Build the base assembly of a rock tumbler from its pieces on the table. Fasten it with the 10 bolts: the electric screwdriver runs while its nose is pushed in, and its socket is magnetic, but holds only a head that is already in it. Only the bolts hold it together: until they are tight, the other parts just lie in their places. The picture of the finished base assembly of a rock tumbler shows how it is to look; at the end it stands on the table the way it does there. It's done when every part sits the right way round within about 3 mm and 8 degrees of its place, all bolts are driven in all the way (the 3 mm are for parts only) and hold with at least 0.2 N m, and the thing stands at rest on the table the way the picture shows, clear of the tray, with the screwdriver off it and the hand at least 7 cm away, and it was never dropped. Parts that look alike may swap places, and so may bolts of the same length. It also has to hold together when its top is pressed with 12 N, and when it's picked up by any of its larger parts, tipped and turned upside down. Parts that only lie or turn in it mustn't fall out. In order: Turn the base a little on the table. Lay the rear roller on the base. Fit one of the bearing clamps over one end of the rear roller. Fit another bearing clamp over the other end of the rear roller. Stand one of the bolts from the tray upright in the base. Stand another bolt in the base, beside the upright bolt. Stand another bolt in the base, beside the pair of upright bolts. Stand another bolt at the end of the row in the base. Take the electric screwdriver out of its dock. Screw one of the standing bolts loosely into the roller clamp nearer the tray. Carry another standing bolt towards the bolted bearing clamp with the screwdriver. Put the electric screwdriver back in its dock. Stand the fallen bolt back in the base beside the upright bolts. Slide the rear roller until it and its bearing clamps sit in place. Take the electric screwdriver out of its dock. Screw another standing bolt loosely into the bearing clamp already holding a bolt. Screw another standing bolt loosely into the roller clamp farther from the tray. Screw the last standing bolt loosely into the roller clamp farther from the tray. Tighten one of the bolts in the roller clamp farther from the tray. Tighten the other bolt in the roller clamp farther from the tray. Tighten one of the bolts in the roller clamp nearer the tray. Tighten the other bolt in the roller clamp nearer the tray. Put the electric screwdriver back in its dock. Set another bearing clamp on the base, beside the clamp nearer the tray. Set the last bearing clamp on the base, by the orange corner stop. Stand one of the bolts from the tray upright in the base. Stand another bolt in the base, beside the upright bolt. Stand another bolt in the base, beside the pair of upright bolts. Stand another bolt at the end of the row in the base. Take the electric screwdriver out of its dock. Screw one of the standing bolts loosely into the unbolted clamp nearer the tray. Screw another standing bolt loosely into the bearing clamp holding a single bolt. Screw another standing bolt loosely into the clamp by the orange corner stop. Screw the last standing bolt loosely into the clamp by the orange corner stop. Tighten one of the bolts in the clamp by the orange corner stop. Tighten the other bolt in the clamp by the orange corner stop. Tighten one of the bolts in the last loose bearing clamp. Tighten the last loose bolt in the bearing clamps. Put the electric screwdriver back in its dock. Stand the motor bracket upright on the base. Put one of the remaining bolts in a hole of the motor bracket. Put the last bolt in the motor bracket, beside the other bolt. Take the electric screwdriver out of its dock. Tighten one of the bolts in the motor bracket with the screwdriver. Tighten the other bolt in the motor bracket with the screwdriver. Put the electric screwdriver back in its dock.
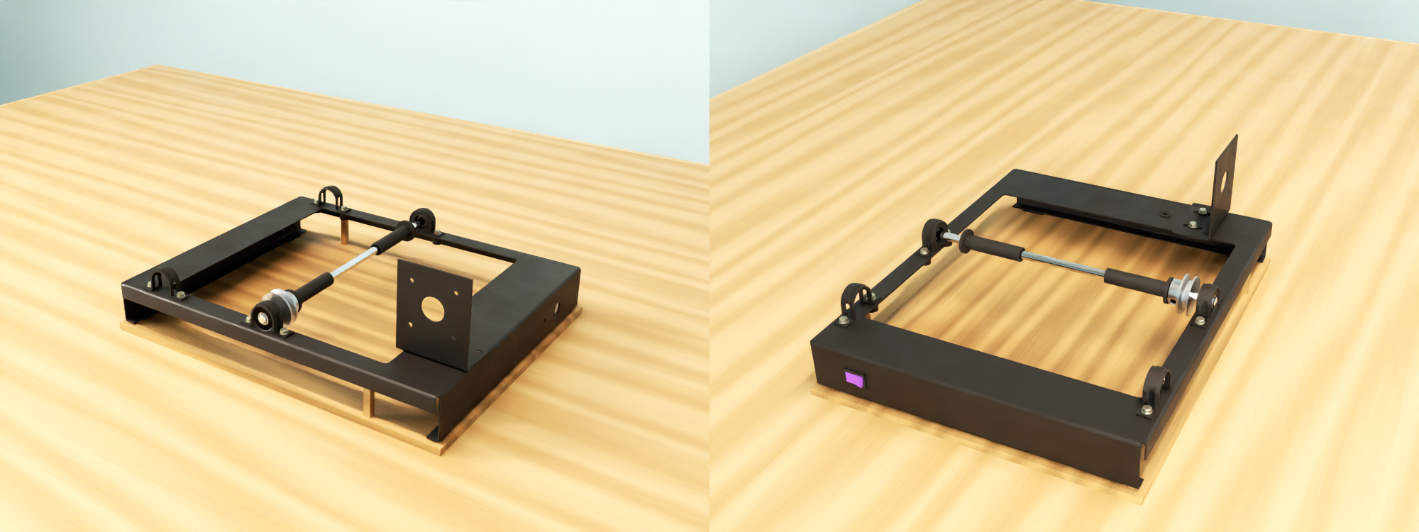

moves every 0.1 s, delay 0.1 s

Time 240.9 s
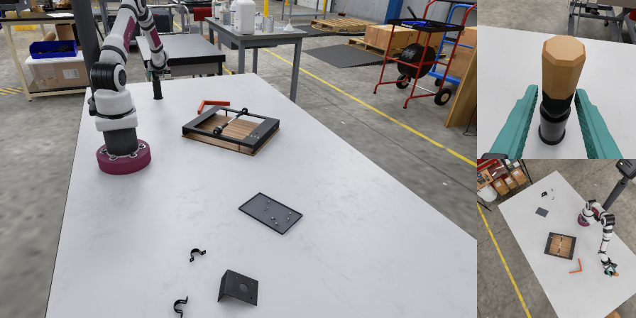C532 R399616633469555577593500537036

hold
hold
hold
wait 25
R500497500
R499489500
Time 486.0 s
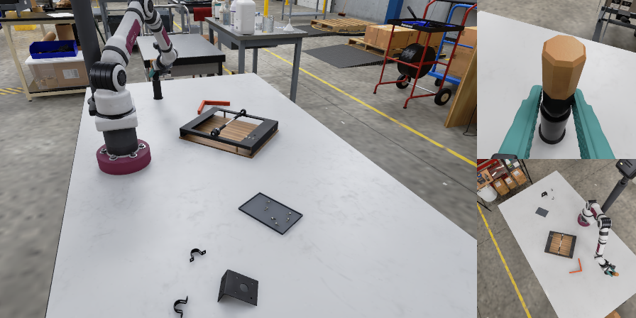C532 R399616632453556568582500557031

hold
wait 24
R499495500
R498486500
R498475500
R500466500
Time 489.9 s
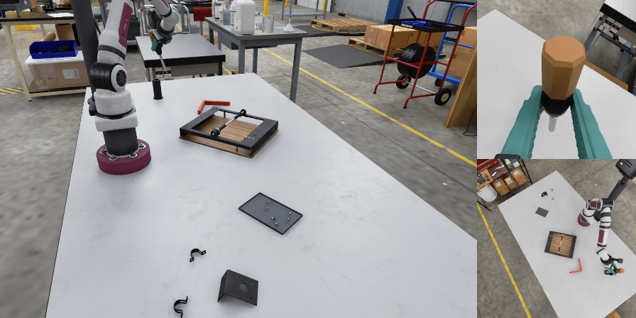C532 R408581621458562566569475567030

R520488478503490484500
R519488478503490484500
R519489478503490484500
R519490478502490484500
R520492477501490484500
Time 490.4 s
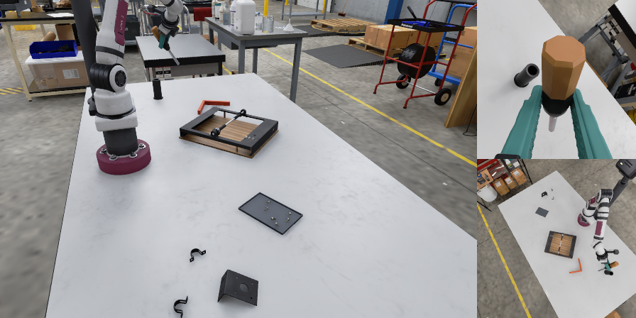C532 R419575610465569564546453575030

R519493477501490484500
R519494477500490484500
R520495477499489483500
R520495478499489483500
R519495478499490484500
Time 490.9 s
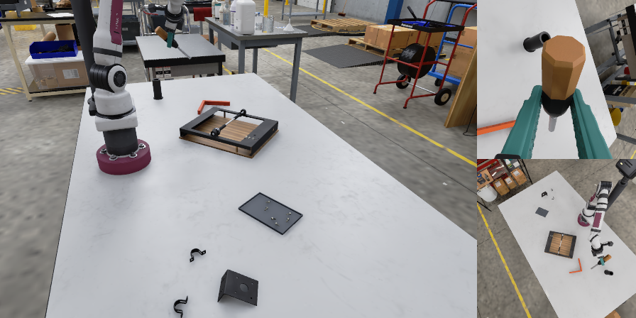C532 R429571598475576560516443580030

R520496478498490484500
R521498477497489484500
R522499477496489484500
R521499477496490485500
R521499477495490485500
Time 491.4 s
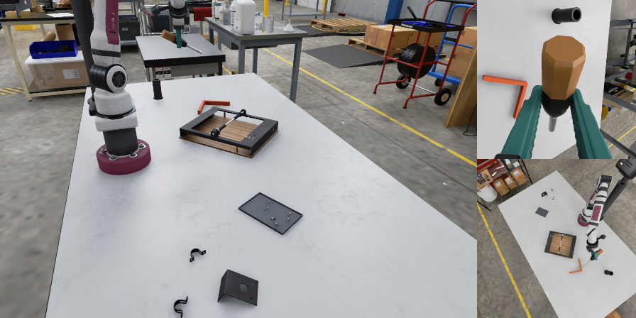C532 R440569586488583554483445582030

R521500476494489485500
R521499476493489485500
R521499477493489485500
R521499477492489486500
R521501476491489487500
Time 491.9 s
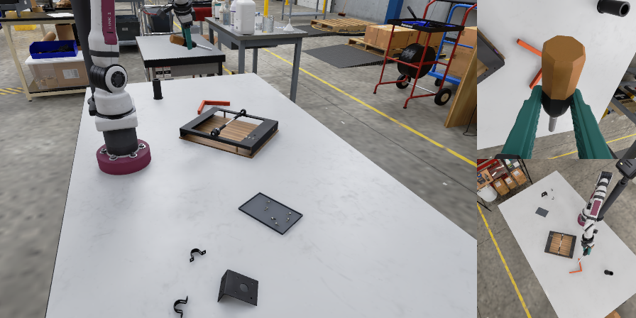C532 R451569573502590544455461580030

R521501476491489487500
R522502476490489487500
R522503476489489488500
R522503477489489488500
R522503477488489489500
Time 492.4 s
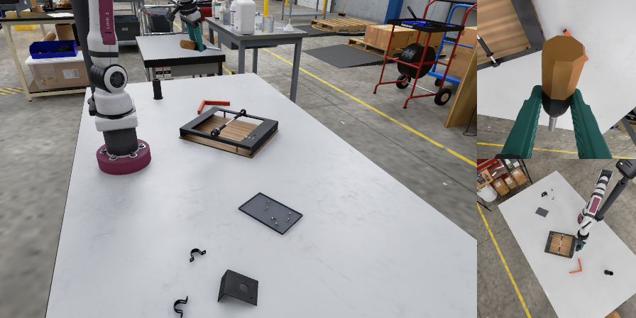C532 R463569561515594531433487573030

R522502476487489490500
R522502477487489490500
R522503478487489491500
R521504478486490492500
R520505477485490493500
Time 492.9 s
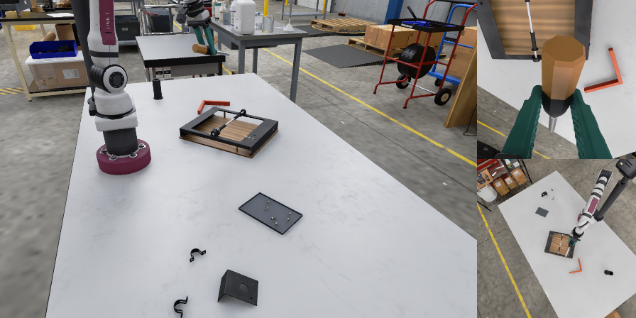C532 R474571549528595515420514558030

R520505476484489493500
R520504475484489494500
R520505476484490495500
R520506477484490496500
R519506478483490497500
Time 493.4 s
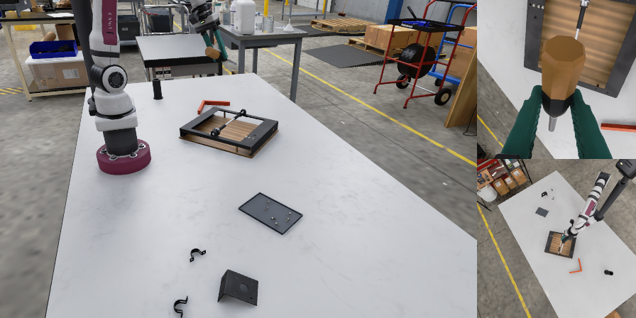C532 R485573536538593496414537535030

R518506479483490498500
R519508479483491499500
R519509478483491500500
R519509478482491500500
R518509479482491500500
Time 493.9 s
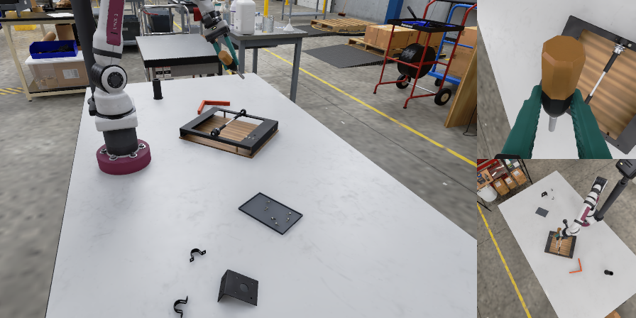C532 R494577526542588478411545510030

R518510479483491502500
R518511479483491503500
R517512479483491503500
R517513479483491503500
R517513480483492504500
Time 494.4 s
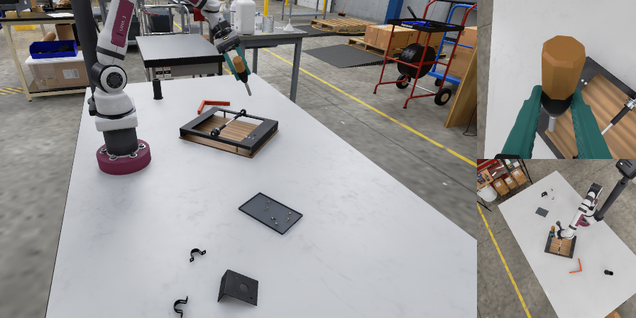C532 R505582514545578457411540479030

R518514480482492505500
R518514480483492506500
R517514480483492506500
R516514481483492506500
R515515481484492507500
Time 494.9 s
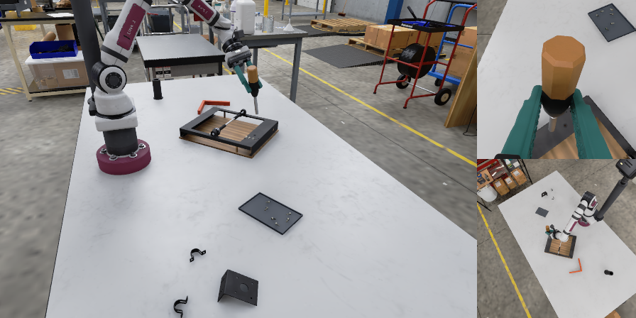C532 R515589503546567441413522457030

R513515482486493507500
R513514484487494506500
R510510489490496504500
R504505494
R500502498
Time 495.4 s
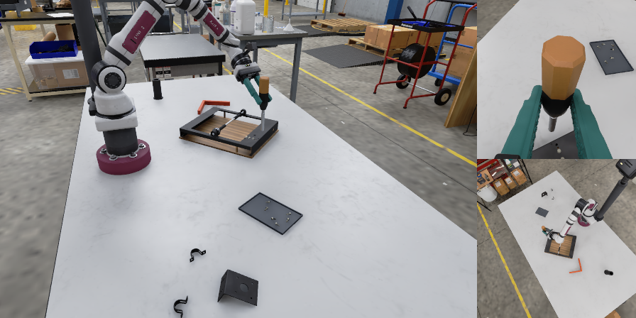C532 R522596495547556432417502445030

hold
hold
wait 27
R499500501
R496504503
R492508505
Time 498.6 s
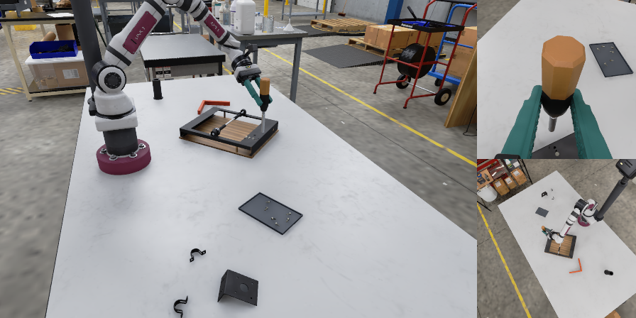C532 R522597494547556431417501444030

R490510506
R490509507
R491509506
R492508505
R493507505
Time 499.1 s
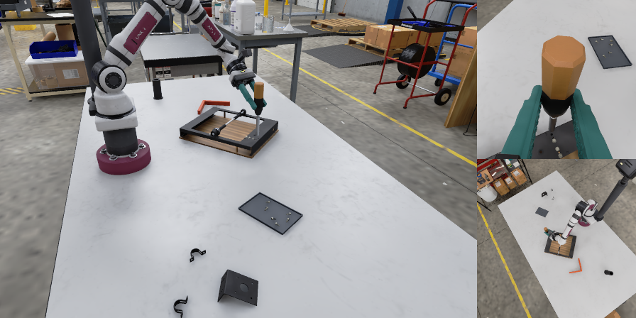C532 R517602497547555431417501444030

R494505504
R496504502
R497503502
hold
hold
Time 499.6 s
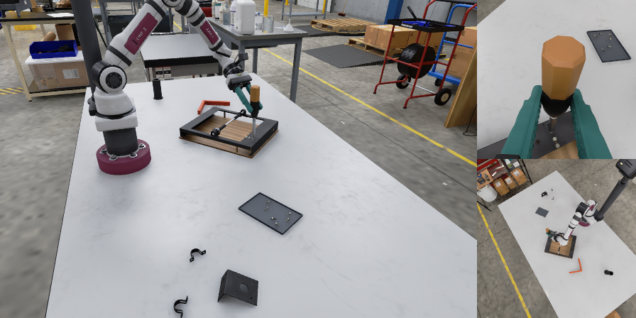C532 R515605499547556431417501444030

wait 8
R499500501
hold
R500501500
hold
R500501500
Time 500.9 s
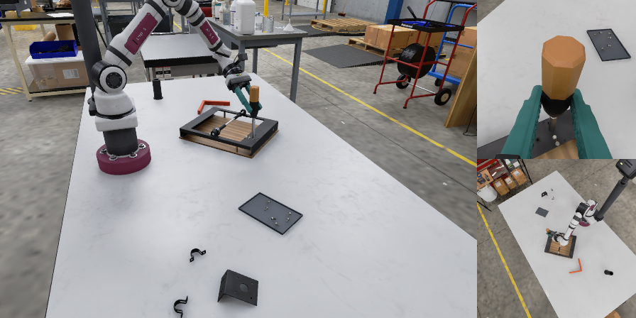C532 R514605499547556431417501444030

hold
hold
R500500500
R500501501
hold
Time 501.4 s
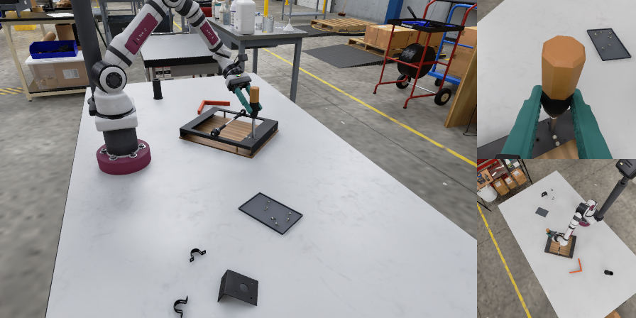C532 R514606499547556431417501444030

hold
R499500500
hold
R500500499
R500501499500500501500
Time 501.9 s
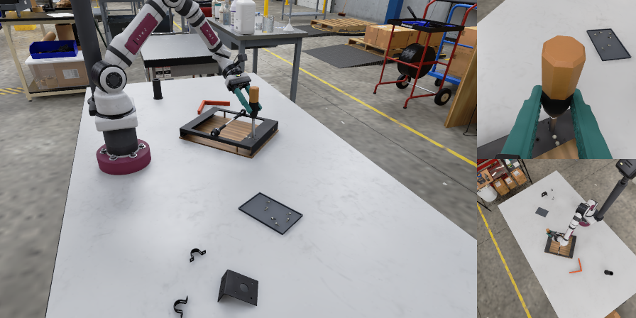C532 R514606499547555431417501444030

hold
R500500500
hold
hold
hold
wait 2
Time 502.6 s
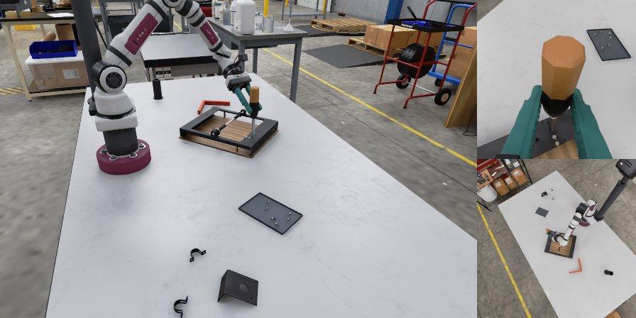C532 R514606499546556431417500444030

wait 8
R500501500
hold
R500502500
hold
R500502500
R500502500
R500503500
hold
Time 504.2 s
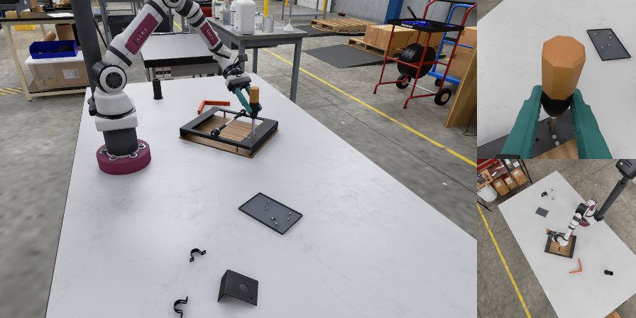C532 R514606499546555431417500444030

hold
hold
hold
hold
hold
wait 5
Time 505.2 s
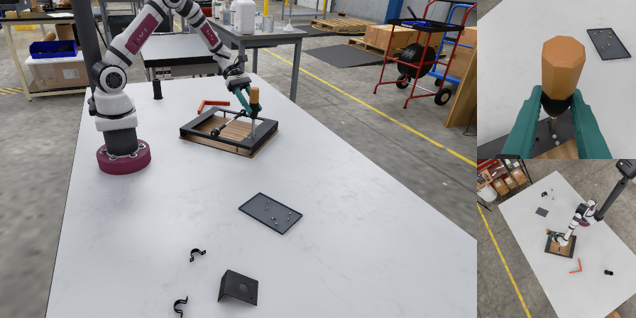C532 R514606499546555431417500444030

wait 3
R500499500
R500497500
R500495500
R500492500
R500489500
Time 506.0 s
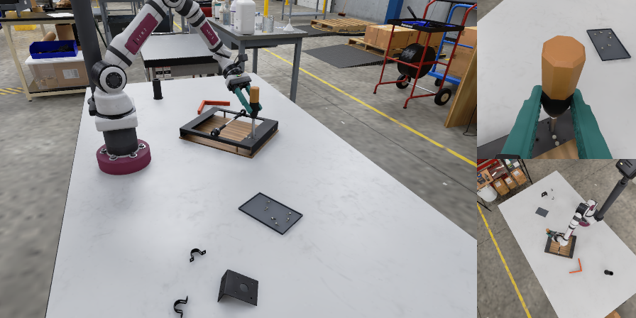C532 R514605499546556431417500444030

R500484500
R500480500
R500482500
R500490500
hold
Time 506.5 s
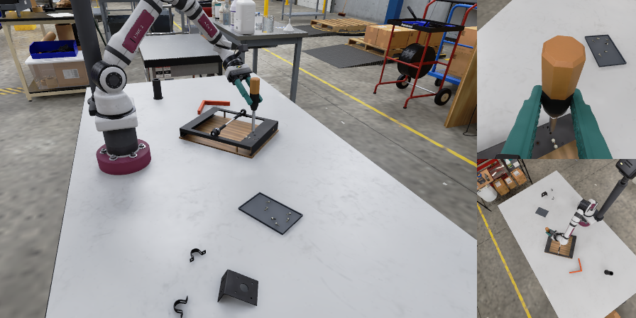C532 R514598499546556431417500444030

hold
hold
hold
hold
hold
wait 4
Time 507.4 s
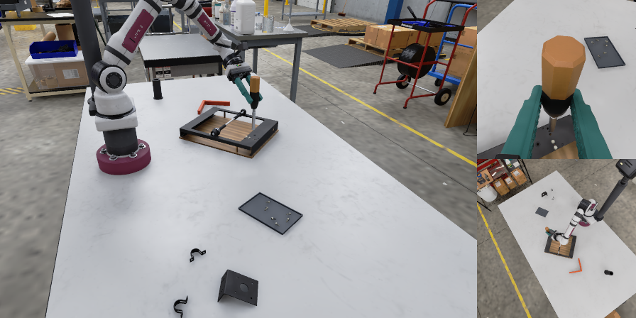C532 R514597499546556431417500444030

hold
hold
hold
hold
hold
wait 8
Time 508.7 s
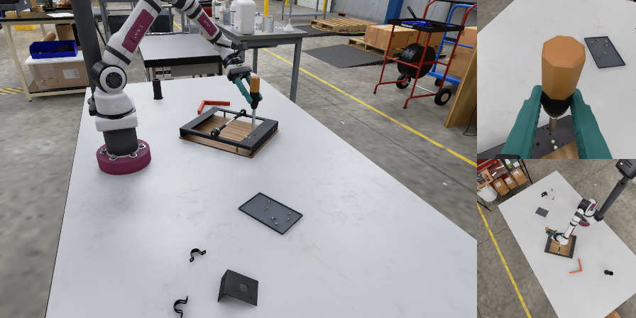C532 R514597499546556431417500444030

hold
hold
hold
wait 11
R497499500500502500500
R486498500500508499500
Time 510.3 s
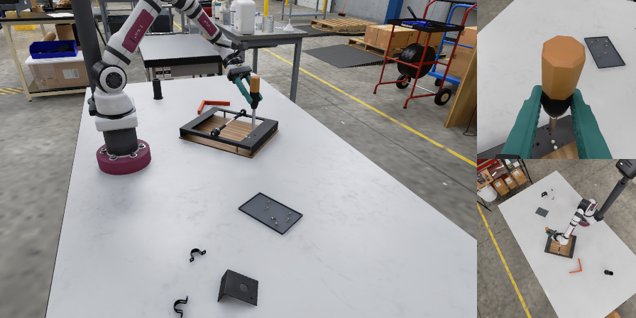C532 R514597499546556431417500444030

R476498501500514499500
R471499502500517499500
R470500503500519499500
R471502503501519499500
R472503502501519500500
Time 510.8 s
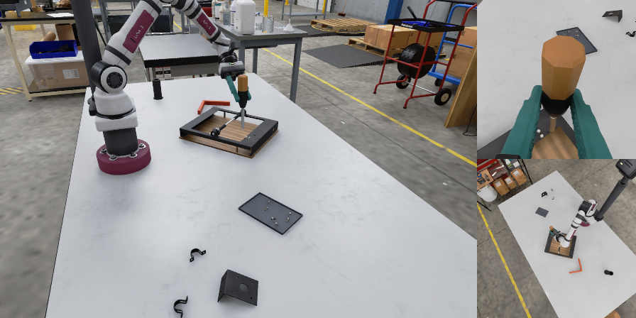C532 R503596500530555422406502465030

R473502502500519500500
R474502503500519501500
R475502504501519501500
R477502503500518501500
R479502502500517501500
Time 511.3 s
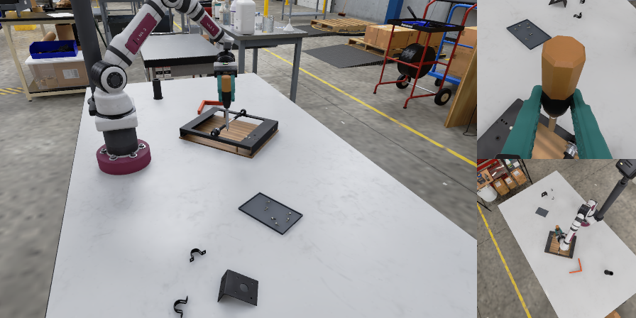C532 R489597501502557418400502499030

R482502501500515502500
R490501500500509501500
hold
hold
hold
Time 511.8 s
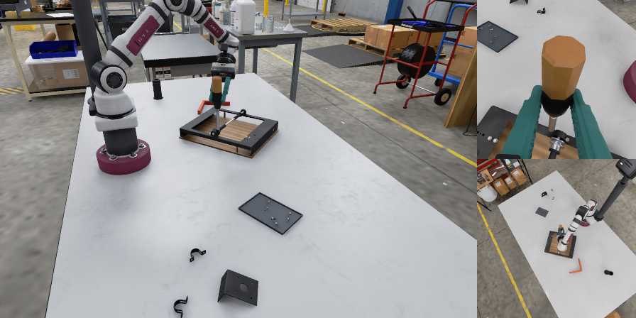C532 R481598502484556419402500519030

hold
hold
hold
hold
hold
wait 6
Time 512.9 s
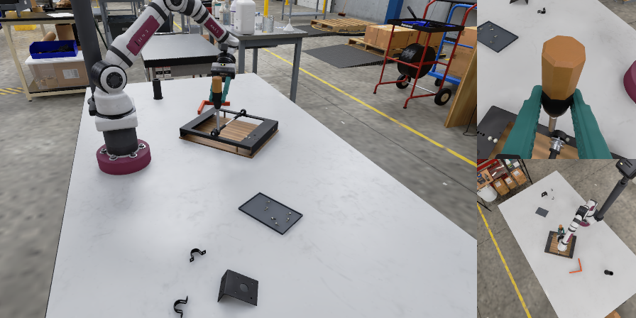C532 R482598502485556419402500519030

hold
hold
hold
hold
hold
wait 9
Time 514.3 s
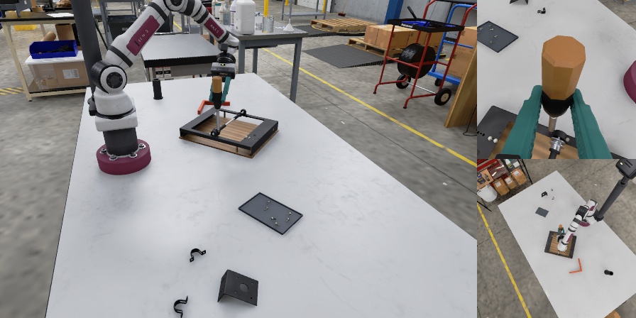C532 R482598502485556419402500519030

hold
hold
hold
hold
hold
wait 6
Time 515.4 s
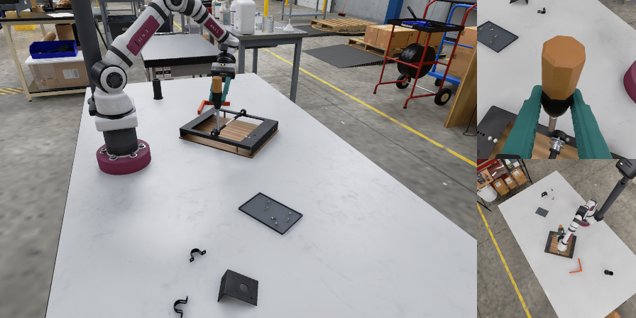C532 R482598502485556419402500519030

hold
hold
R500501500
R499504500
R499507501
R499507501
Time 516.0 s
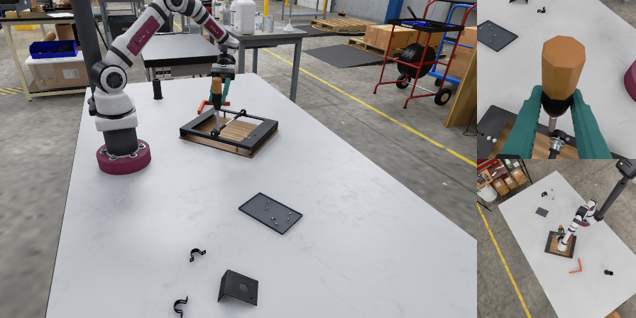C532 R481599502484556419402500519030

R500506500
R500504500
R500503500
hold
hold
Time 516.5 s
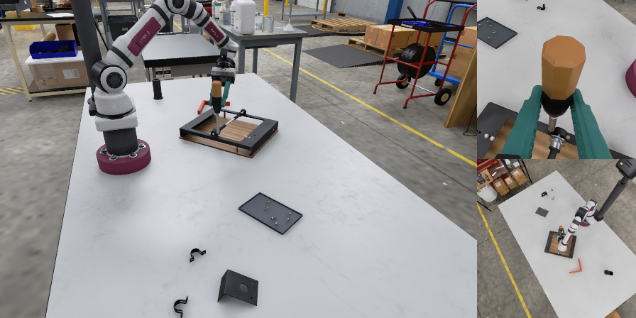C532 R481602502484556419402500519030

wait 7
R500500500
R500501500
R501501500
R501502500
hold
hold
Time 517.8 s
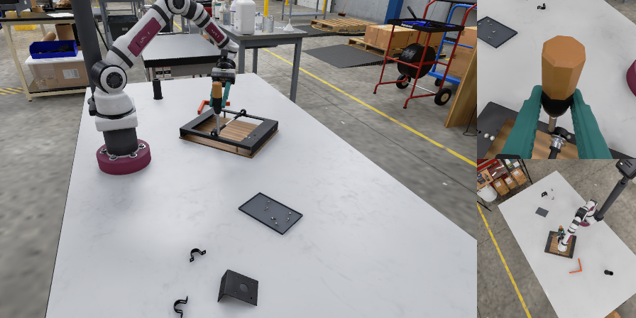C532 R482603502484556419402500519030

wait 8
R500500500
hold
R500501500
hold
hold
hold
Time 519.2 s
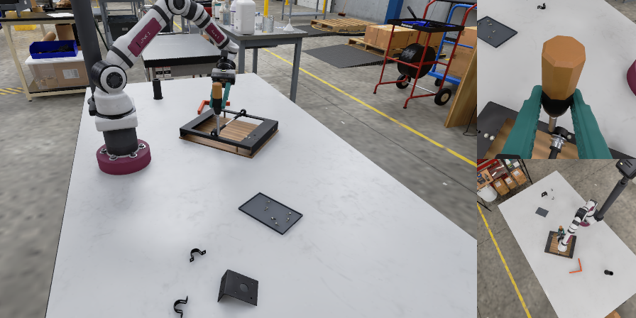C532 R482604502484556419402500519030

R500500500
hold
hold
hold
hold
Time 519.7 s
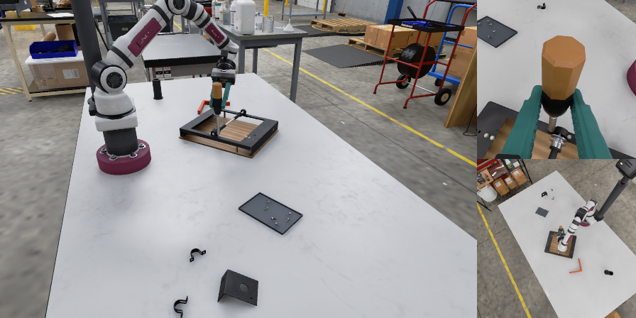C532 R482604502485556419402500519030

hold
R500501501
hold
R501500501
R501500500
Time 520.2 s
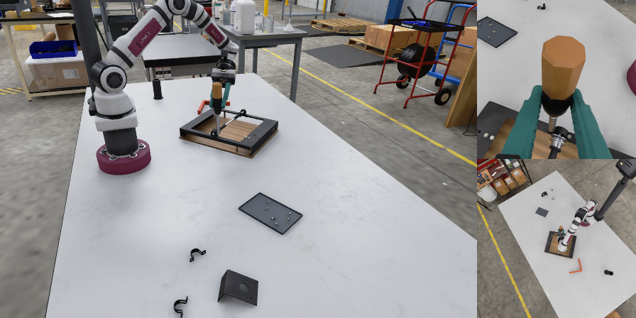C532 R482604502485556419402500519030

R501500499
R500500498
hold
R499500499
hold
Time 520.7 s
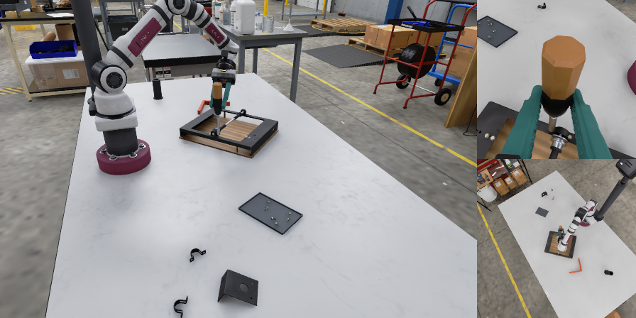C532 R482604502485556419402500519030

R498500500
hold
R499500501
hold
R500500502
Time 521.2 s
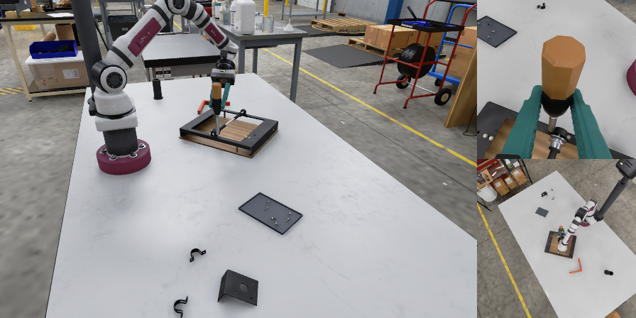C532 R481604502485556419402500519030

hold
R501500501
R501500500
R501501499
hold
